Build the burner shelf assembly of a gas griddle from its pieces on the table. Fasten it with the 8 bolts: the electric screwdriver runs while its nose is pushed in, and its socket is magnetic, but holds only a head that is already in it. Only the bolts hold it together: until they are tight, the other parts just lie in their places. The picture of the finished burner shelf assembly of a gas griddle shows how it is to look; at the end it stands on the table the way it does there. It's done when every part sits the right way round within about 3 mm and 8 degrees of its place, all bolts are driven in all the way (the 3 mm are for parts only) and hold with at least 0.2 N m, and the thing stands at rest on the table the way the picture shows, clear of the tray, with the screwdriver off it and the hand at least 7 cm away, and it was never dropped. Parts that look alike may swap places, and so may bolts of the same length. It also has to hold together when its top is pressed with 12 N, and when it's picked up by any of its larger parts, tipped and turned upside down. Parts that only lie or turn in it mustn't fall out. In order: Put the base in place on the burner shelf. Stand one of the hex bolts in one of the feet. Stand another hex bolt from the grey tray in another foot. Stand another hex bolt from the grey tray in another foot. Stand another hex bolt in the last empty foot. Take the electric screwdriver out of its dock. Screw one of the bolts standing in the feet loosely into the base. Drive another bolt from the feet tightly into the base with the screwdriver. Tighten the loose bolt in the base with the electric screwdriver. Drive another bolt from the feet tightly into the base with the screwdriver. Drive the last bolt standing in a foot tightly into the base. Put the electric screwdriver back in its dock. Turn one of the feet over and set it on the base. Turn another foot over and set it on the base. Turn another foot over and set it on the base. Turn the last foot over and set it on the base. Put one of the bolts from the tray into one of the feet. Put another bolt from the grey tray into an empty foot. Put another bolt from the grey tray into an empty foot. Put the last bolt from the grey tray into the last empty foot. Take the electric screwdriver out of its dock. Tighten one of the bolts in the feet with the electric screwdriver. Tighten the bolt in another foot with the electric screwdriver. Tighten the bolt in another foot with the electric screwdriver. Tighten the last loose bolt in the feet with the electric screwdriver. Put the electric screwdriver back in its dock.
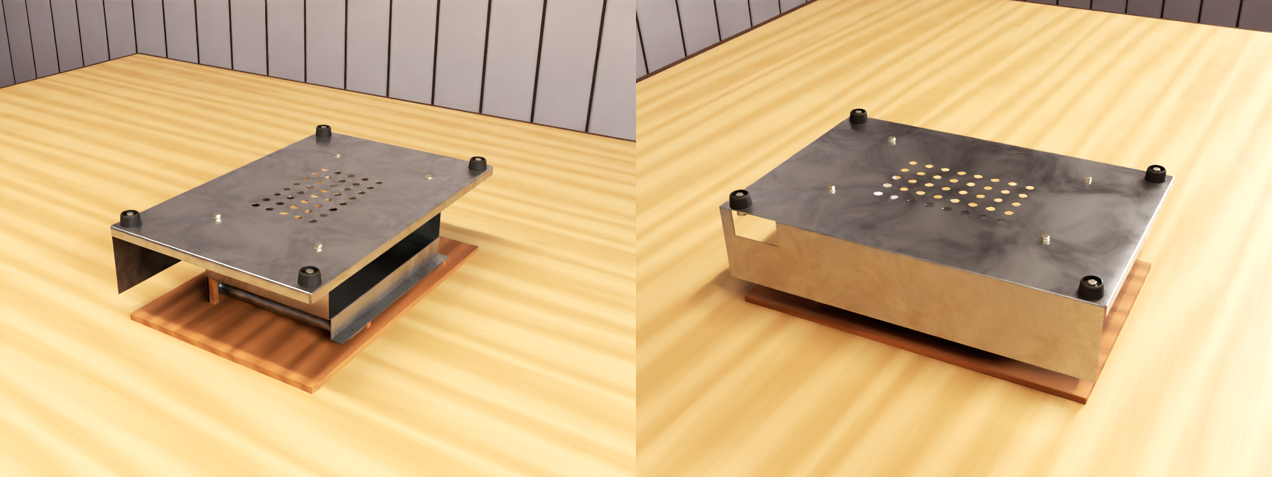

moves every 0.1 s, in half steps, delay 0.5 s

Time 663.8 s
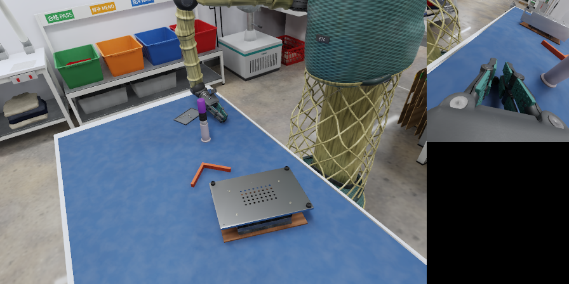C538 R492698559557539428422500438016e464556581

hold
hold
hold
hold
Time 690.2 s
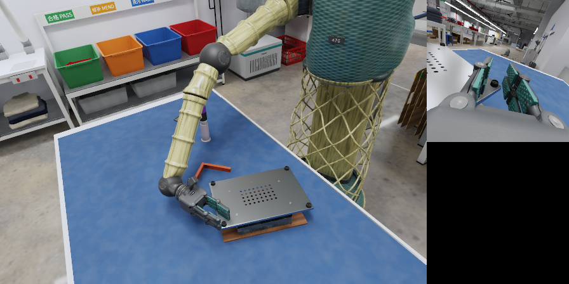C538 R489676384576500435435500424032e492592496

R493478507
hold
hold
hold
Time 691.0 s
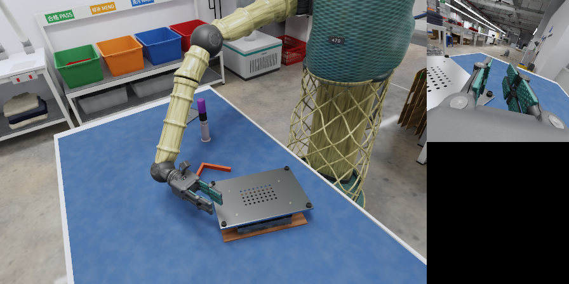C538 R484662388576500435435500424032e486579499

R467500531500506500500 B500500472
R440498560498510500500e468482539 B500500456
R425496580498512500500 B500500444
R441498572500510500500 B500500440
R466500548500506500500 B500500442
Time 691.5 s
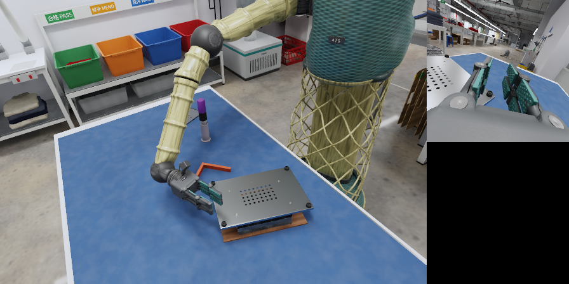C538 R484662388576500435435500424032e486579500

R495498511 B500500450
R518498474500498500500 B500500464
R536500436502492500500 B500500482
R550500411502488500500
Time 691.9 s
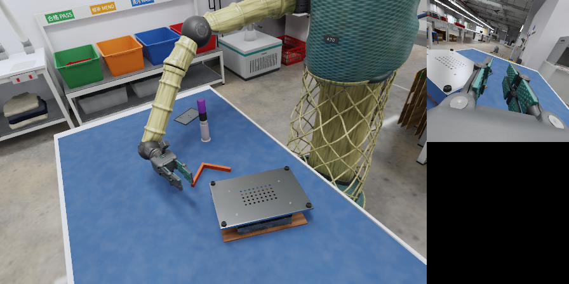C538 R449662427560500420420500440032e471575538

R552500411500488500500e528518433
R538500440500492500500
R519498472500496500500
R507496487
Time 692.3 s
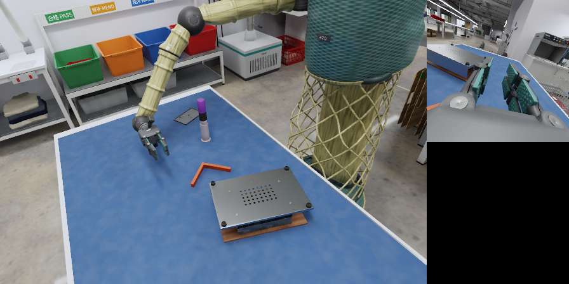C538 R433662454548500413413500452032e469575556

hold
hold
hold
hold
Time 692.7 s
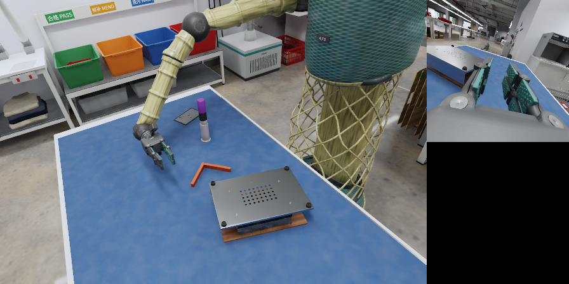C538 R441663440555500416416500445032e474578545

hold
hold
hold
hold
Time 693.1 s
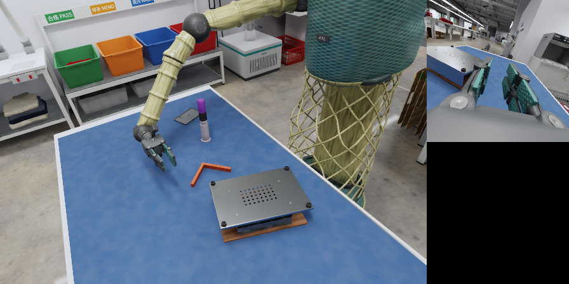C538 R442663438555500417417500445032e475579544

hold
hold
hold
hold
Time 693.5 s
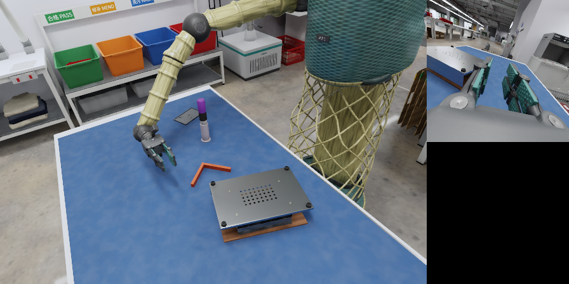C538 R442662438555500417417500445032e475579544

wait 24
R501498512
R501494532502500502494
R502488558509500505500
R504484580515500511500
R505482592526498518500
R509482596537498525500e501360526
